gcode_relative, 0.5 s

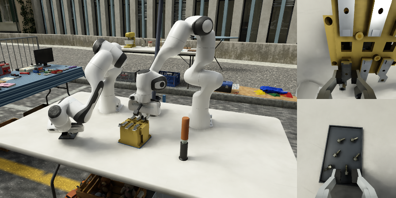R 513 -366 34, -57 -28 -77, -45 89 0, 20. L 350 72 138, 0 -1 -100, -10 -100 1, 17. Camera 1435 523 689, -87 -34 -35, -36 93 0

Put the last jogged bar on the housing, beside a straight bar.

T2 G91 G1 X1.4 Y0.1 Z-4.4 A0.0 B0.0 C0.0 S7.5
